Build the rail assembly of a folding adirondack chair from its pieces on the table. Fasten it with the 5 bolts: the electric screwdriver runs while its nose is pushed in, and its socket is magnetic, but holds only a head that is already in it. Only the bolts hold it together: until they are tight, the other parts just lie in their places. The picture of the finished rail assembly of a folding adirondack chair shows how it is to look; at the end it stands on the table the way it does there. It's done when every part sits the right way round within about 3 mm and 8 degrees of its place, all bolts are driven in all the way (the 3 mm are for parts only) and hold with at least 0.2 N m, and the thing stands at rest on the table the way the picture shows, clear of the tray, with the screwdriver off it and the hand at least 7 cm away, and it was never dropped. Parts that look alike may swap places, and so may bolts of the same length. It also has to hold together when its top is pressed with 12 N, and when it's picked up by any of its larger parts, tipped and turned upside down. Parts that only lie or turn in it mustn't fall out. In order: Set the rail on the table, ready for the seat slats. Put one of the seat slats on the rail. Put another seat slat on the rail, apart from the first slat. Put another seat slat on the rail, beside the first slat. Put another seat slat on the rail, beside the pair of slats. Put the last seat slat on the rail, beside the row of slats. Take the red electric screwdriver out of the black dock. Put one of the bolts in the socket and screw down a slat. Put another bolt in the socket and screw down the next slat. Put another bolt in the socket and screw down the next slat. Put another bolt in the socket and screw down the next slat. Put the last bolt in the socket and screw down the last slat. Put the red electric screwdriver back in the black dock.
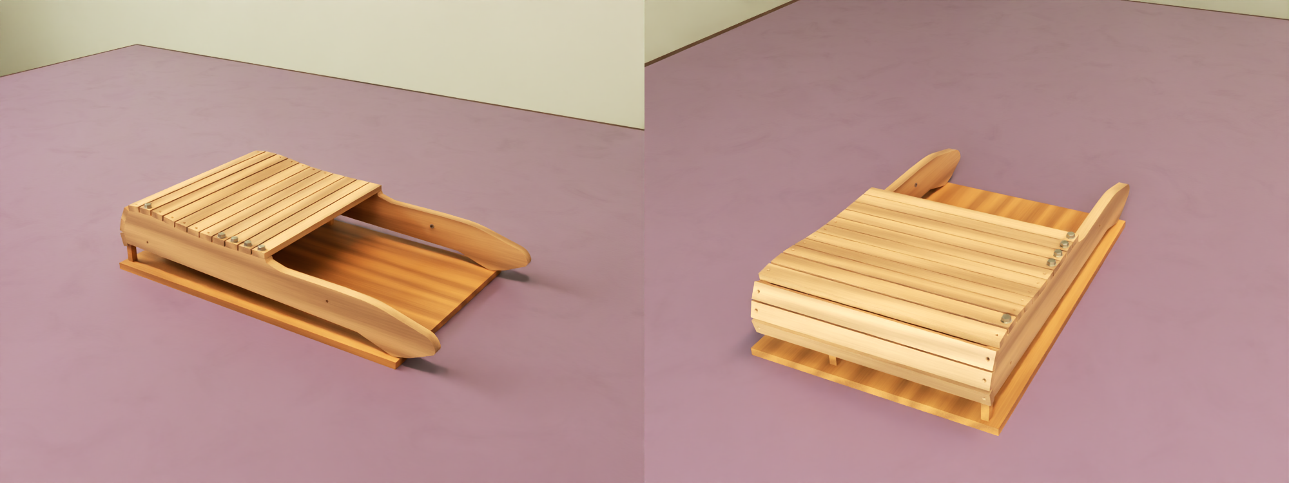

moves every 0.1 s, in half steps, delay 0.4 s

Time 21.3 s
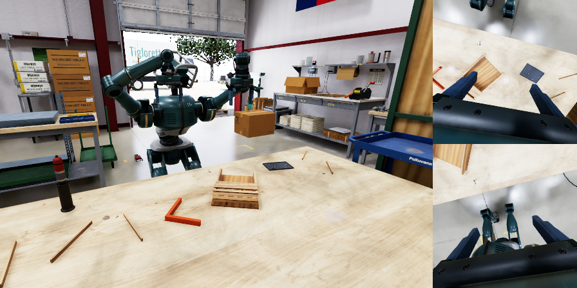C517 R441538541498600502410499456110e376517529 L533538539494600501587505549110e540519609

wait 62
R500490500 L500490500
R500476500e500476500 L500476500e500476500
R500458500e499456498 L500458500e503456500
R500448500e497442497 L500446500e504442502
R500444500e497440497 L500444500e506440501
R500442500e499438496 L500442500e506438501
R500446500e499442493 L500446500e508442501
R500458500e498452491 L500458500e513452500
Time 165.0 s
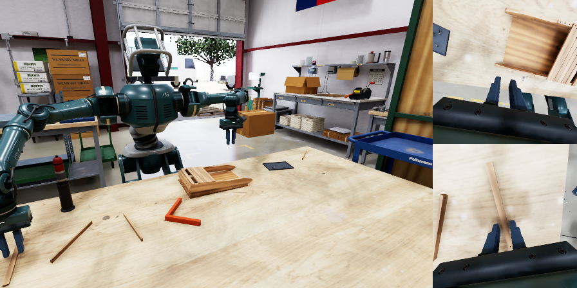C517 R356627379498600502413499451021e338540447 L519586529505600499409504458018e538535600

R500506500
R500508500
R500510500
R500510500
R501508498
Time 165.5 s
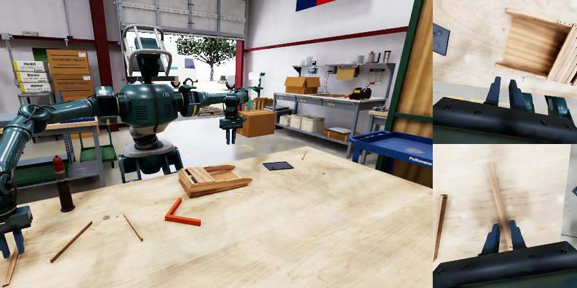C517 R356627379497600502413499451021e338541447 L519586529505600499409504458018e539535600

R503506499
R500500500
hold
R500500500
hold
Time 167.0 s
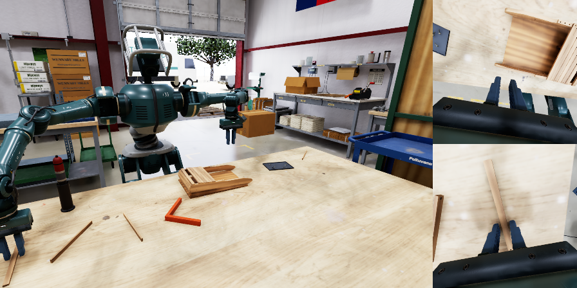C517 R356629379497600502413499451021e339542447 L519586529505600499409504458018e539535600

R500500500500500500497
hold
R500500500500500500497
hold
R500500500500500500497
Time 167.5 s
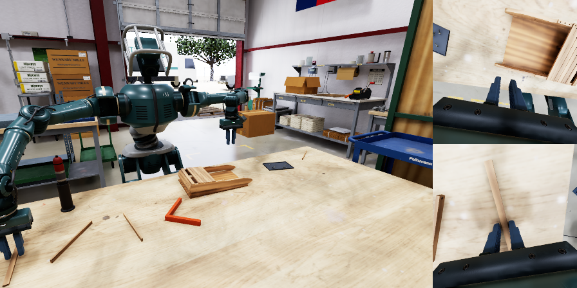C517 R356629379497600502413499451018e339542447 L519586529505600499409504458018e538535600

hold
R500500500500500500497
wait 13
R500496500
R500488500
R500476500e486494504
R500464500
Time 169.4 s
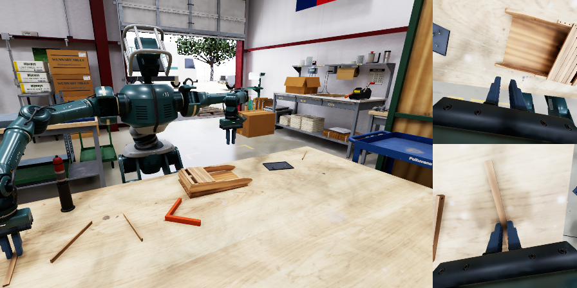C517 R356629379497600502413499451011e339542447 L519586529505600499409504458018e539535600

R500450500
R502436501500498500500
R510434507500492500500
R521436516500484500500
R535444528500476500500
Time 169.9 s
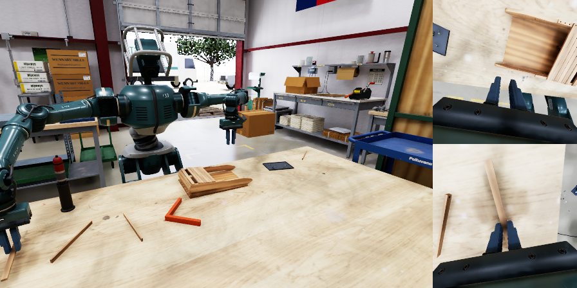C517 R356624379497600502413499451011e337540448 L519587529505600499409504458018e538536600

R546452541500466500500
R561462551500456500500
R572472560503446499500
R580482566503442499500
R581488569500440500500
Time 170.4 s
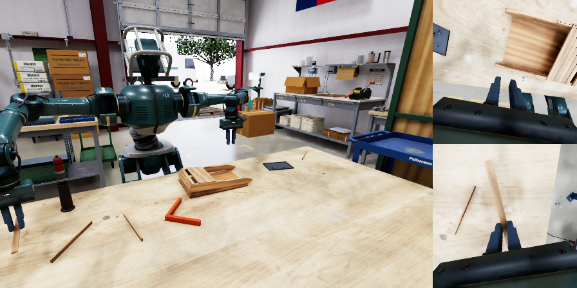C517 R362607383497600501420498440011e331532451 L519586529505600499409504458018e539536600

R581490569500440500500
R581492569501440498500
R582492567501440498500
R584494568500440500500e533482486
R583496570502440501500
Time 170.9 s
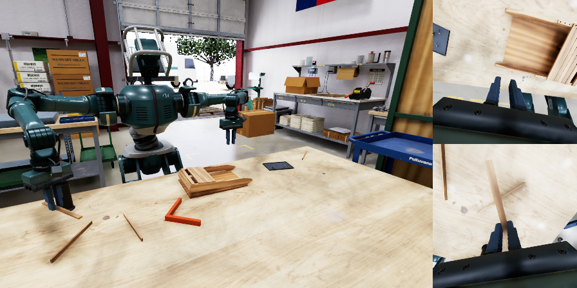C517 R382601400496600500459498409011e329527453 L519586529505600499409504458018e539536600

R581498569503440499500
R579502568501440498500
R582500567500440500500
R583500570500440500500
R584500571501440498500e568488487
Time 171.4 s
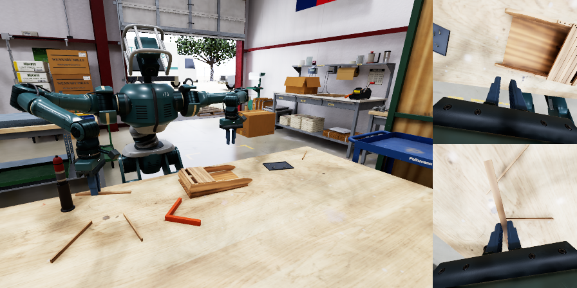C517 R404599419497600498513499401011e335523450 L519586529505600499409504458018e539535600

R583500570501440498500
R584500568500440500500
R581504569500440500500
R581504569501440498500
R580504566501440498500
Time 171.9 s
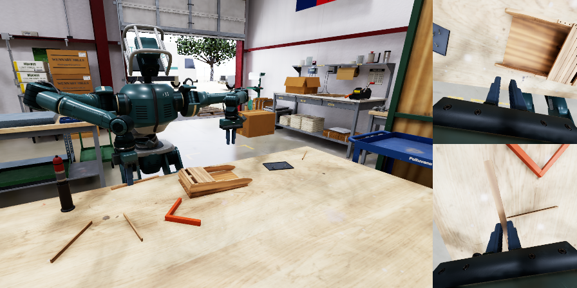C517 R424600436498600497558499419011e351522446 L519586529505600499409504458018e539535600

R582504567500440500500
R583506570500440500500
R583508570501440498500e592508520
R582510567501442498500
R577514564500444500500
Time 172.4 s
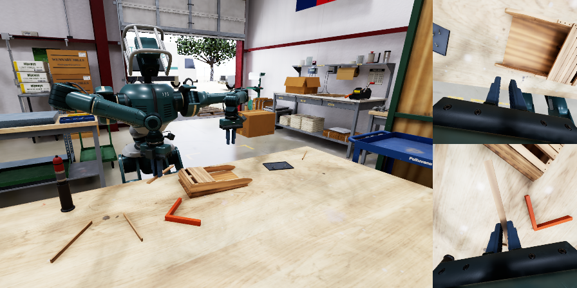C517 R445600455500600497592499462011e372522445 L519586529505600499409504458018e539535600

R565520556500450500500
R555524546499460497500
R539528533499472497500
R524528522501482498500
R512524511500490500500
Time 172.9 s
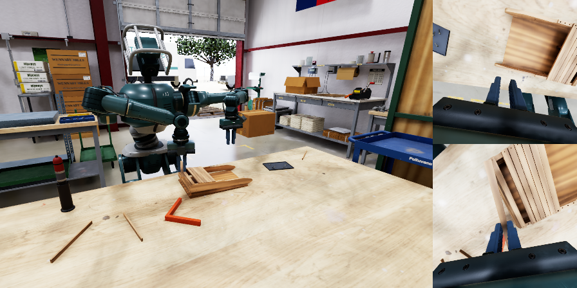C517 R465603474501600497599500514011e396525451 L519586529505600499409504458018e539535600

R505516503
R502510501
hold
hold
hold
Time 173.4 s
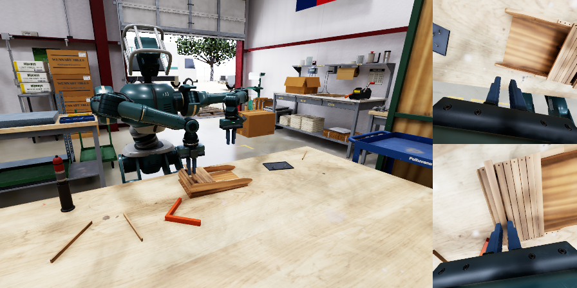C517 R474610482502600497592499538011e406531455 L519586529505600499409504458018e539535600

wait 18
R498504499
R499510497
R499510497499498502500
hold
hold
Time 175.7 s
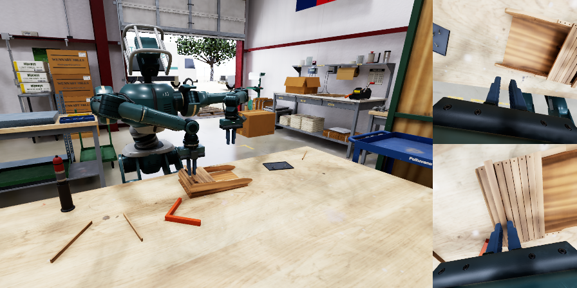C517 R474611482502600497593499538011e407531456 L519586529505600499409504458018e539535600

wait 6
R500502500
R502504501
R502506501
R500506500
R500506500
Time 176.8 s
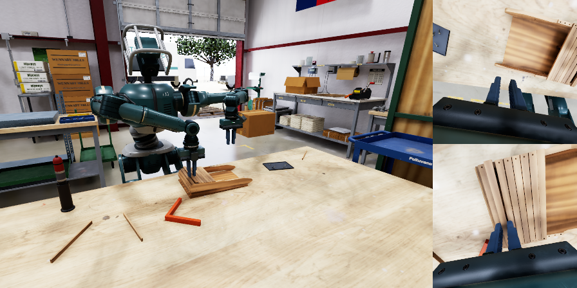C517 R474612481501600497592500539011e407532456 L519586529505600499409504458018e539535600

R500506500
R500504500
R500500500
hold
hold
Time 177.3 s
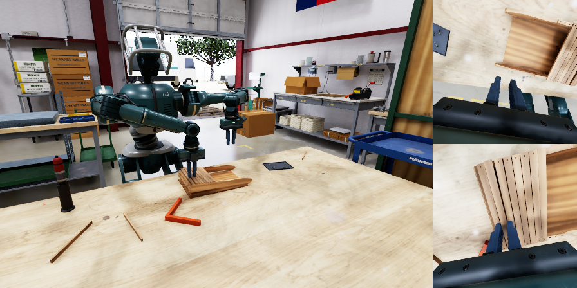C517 R474613482501600497592500539011e407533456 L519586529505600499409504458018e539535600

hold
hold
hold
hold
R500500500500500500507
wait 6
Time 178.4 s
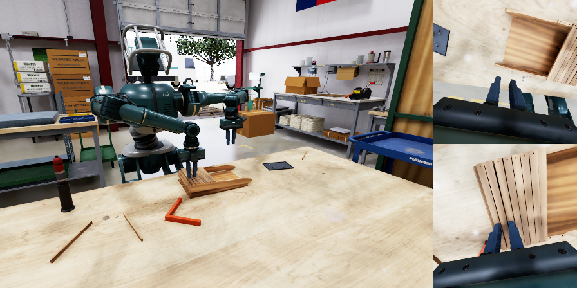C517 R474613482501600497592500539018e407533456 L519586529505600499409504458018e539535600

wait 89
R498496499
R498490499
R495482493500502500516
R487476482500504500500
R476474469500506500500
R466472454500508500500
R456474439500510500500
R445480425500512500500
R438490416500514500500
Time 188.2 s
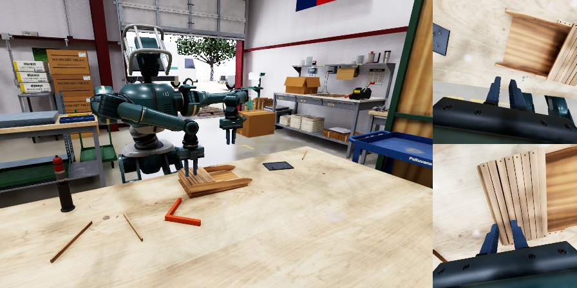C517 R473610480502600497593500538031e405531455 L519586529505600499409504458018e539535600

R436492413500516500500
R437494416500514500500
R437494416500514500500
R435498415500516500500
R434500412500516500500
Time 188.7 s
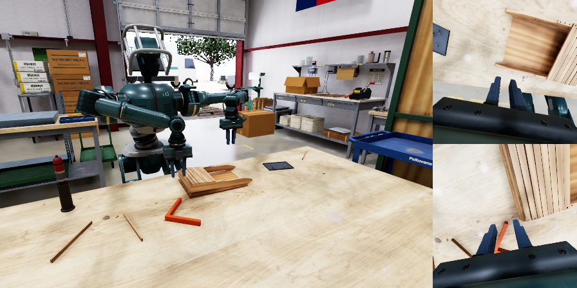C517 R461605463502600497596499528034e390527448 L519586529505600499409504458018e538535600

R434500412500514500500
R434500412500514500500e446500498
R434502412499516502500
R434502412499516502500
R434504412500516500500
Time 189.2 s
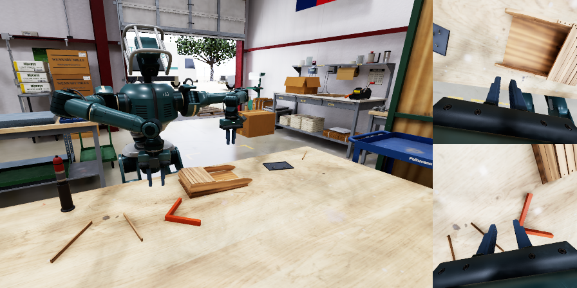C517 R444603441502600497599499515034e371528444 L519586529505600499409504458018e538535600

R434506412500514500500
R434510412500514500500
R438512414498514499500
R443520421498514499500
R450530432499512502500
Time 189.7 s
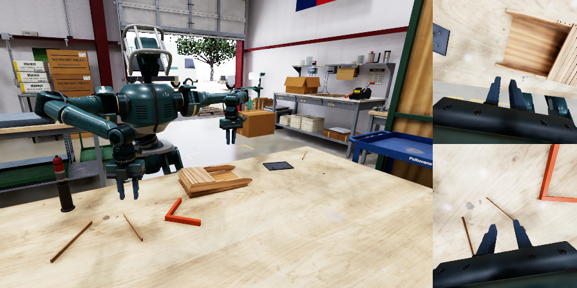C517 R427604417501600497600499501034e359529443 L519586529505600499409504458018e538535600

R461542447499510502500
R474548461500506500500
R482548474498504499500
R492544486
R497534496
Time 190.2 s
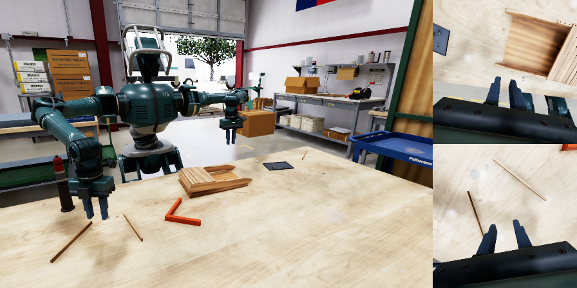C517 R411608396501600497599499489034e356535443 L519586529505600499409504458018e539535600

R500522500
R500512500
hold
hold
hold
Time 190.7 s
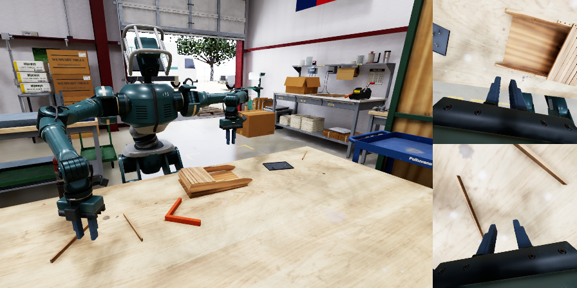C517 R407620390501600496599499485034e359542443 L519586529505600499409504458018e539535600

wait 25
R497500501
R492502502
R483502502
R473504504
R461504504
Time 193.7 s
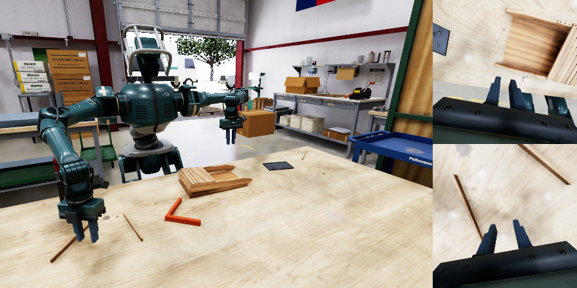C517 R407621390501600496599499485034e359543443 L519586529505600499409504458018e539535600

R456504506
R451504507e462490507
R451506507 Le500498500
R453510506e467496507
R460514506502500501500 Le500512500
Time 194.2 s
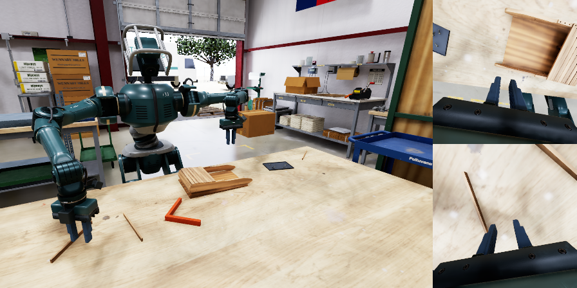C517 R400622391501600496599499485034e354542443 L519586529505600499409504458018e539535600

R472510501e485498503
R482518504
R491508500
R495510502
R498508499
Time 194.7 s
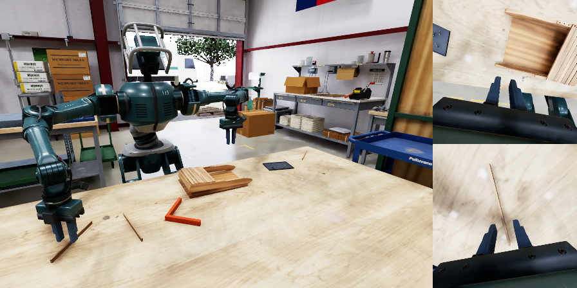C517 R389625392501600496599499485034e344541445 L519587529505600499409504458018e539533600

hold
hold
hold
R500500500500500500497
hold
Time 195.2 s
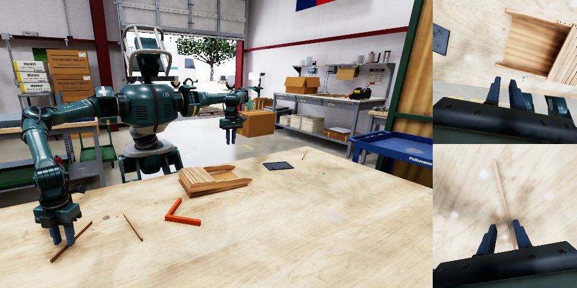C517 R387627392501600497599499485034e343542446 L519586529505600499409504458018e539535600

R500500500500500500497
hold
R500500500500500500497
hold
R500500500500500500497
hold
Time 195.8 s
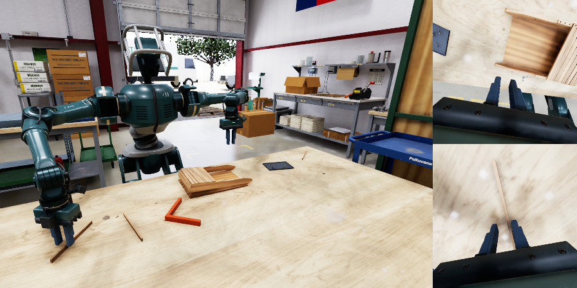C517 R387627392501600497599499485028e343542446 L519586529505600499409504458018e539535600

R500500500500500500497
hold
R500500500500500500497
hold
R500500500500500500497
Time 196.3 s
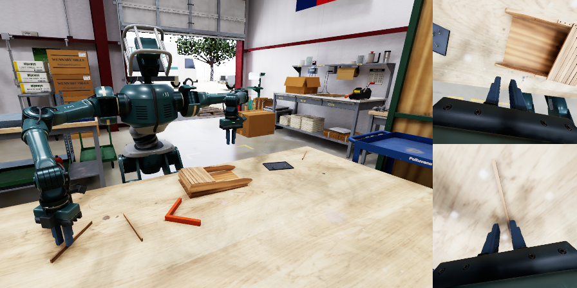C517 R387627392501600497599499485019e343542446 L519586529505600499409504458018e539535600

hold
R500500500500500500497
hold
hold
hold
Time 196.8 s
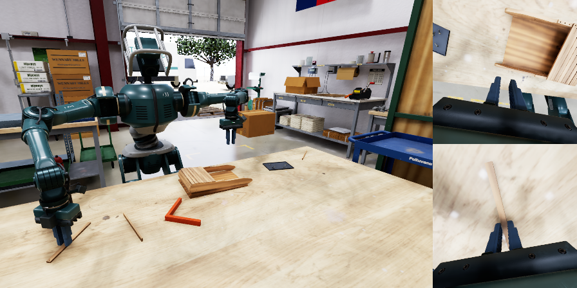C517 R387627392501600497599499485013e343542446 L519586529505600499409504458018e539535600

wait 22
R500500500500500500512
hold
hold
hold
hold
hold
hold
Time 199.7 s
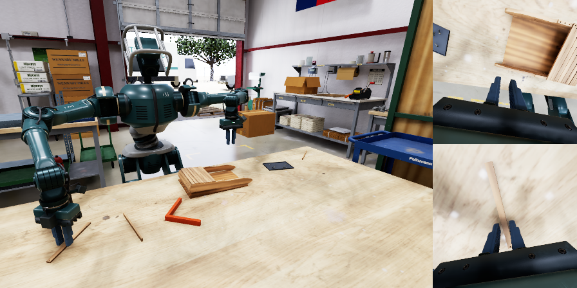C517 R387627392501600497599499485022e343542446 L519586529505600499409504458018e539535600

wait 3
R500502500
R500506500
R500508500
R500510500
R500510500
R500508500
R500506500
R500506500
R500500500
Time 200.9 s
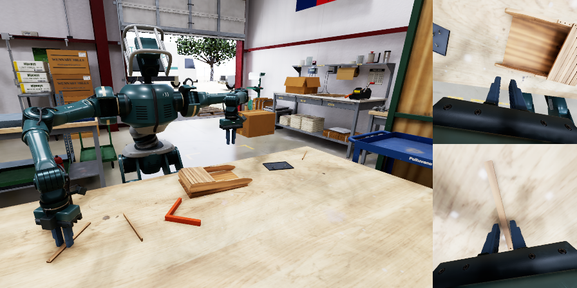C517 R387629392501600497599499485022e344543446 L519586529505600499409504458018e539535600

hold
hold
hold
hold
hold
hold
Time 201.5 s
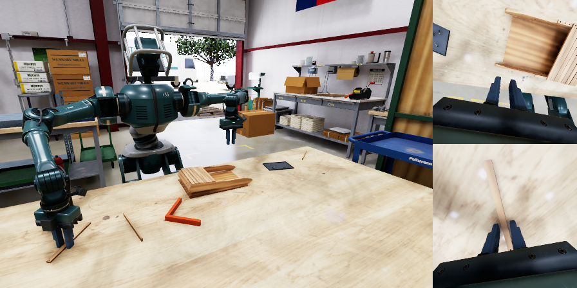C517 R387629393501600497599499485022e344544445 L519586529505600499409504458018e539535600

hold
hold
R500498500
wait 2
R500500500500500500497
hold
R500500500500500500497
R500500500500500500497
R500500500500500500497
R500500500500500500497
R500500500500500500497
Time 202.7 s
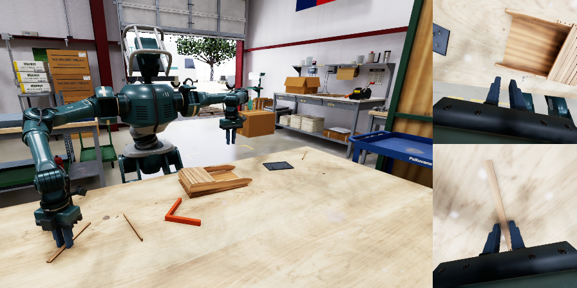C517 R387629392501600497599499485019e344543446 L519586529505600499409504458018e539535600

R500500500500500500497
R500500500500500500497
hold
hold
hold
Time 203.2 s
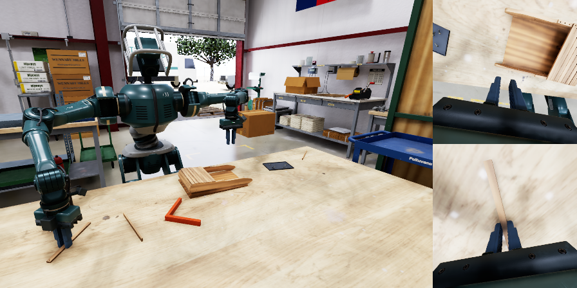C517 R387629393501600497599499485011e344543446 L519586529505600499409504458018e539535600

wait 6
R500496500
R500488500
R500476500
R500466500
R500454500
R500444500
R500436500
R498436499
R498442499
